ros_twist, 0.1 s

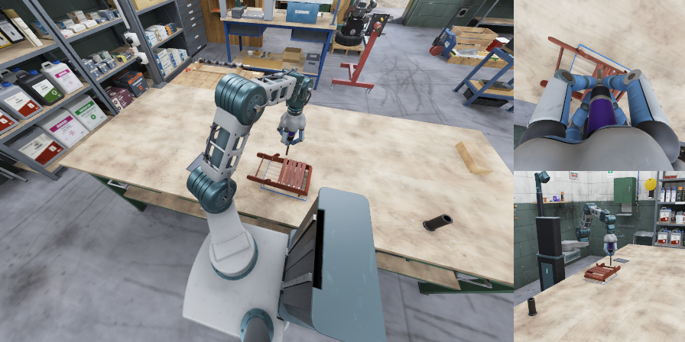R -36 -520 208, -1 -2 -100, -92 38 0, 20, tips 0 -20 155, 20 0 155, 0 19 155, -19 0 154. Base. Head -75 54. Camera -41 92 776, 15 -57 -81, -97 -26 0

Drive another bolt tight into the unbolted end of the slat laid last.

twist: {linear: {x: -0.005, y: 0.000, z: -0.038}, angular: {x: 0.00, y: -0.02, z: -0.03}}
gripper: {position: 0.005}
thumb: {thumb_x: 0.000, thumb_y: 0.000, thumb_z: 0.000}
index: {index_x: 0.000, index_y: 0.000, index_z: 0.000}
middle: {middle_x: 0.000, middle_y: 0.000, middle_z: 0.000}
ring: {ring_x: 0.000, ring_y: 0.000, ring_z: 0.000}
cmd_vel: {linear: {x: 0.000, y: 0.000}, angular: {z: 0.00}}
head: {pan: 0.00, tilt: 0.00}
